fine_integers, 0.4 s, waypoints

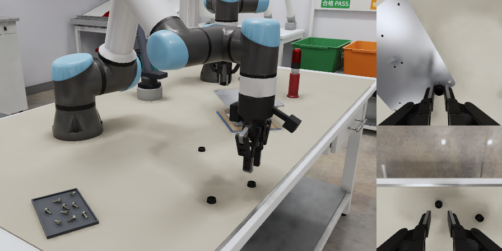R 642 -432 67, 0 -1 -100, 0 -100 1, 32. L 331 1 125, -1 1 -100, -97 -23 1, 18. Camera 962 -1166 433, -52 78 -34, 83 56 0
64190,-43173,6719,31344,3,-44,3245,33094,130,12494,24671,-19444,-172,1833

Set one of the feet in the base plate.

64274,-43117,5971,31335,15,-7,3246,33033,29,12200,24676,-19442,-170,973
